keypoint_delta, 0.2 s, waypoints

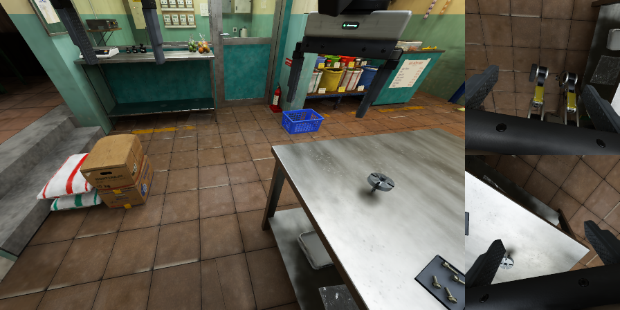R 162 117 287, 0 100 -1, -84 0 54, 105. L -188 56 334, 0 100 0, 100 0 0, 110. Base. Head 0 40. Camera 485, 0 64 77, 100 0 0

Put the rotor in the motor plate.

R542531511470500474530500526 L500500500 B500500500
